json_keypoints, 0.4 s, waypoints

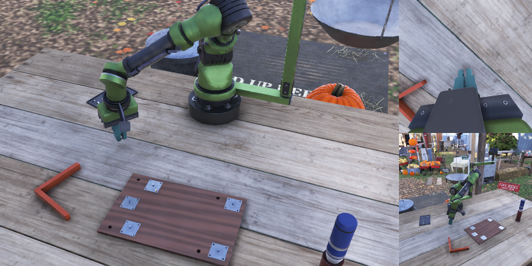R 272 -186 813, -13 -17 -98, -79 61 0, 7. Camera 966 331 1502, -72 -29 -64, -36 93 -1
{"arm": {"points": [287.9, -165.3, 929.9, 282.9, -193.8, 812.7, 261.9, -177.5, 812.6]}}

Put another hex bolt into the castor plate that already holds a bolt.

{"arm": {"points": [353.6, -105.1, 932.0, 364.3, -131.2, 814.5, 336.9, -127.7, 814.5]}}
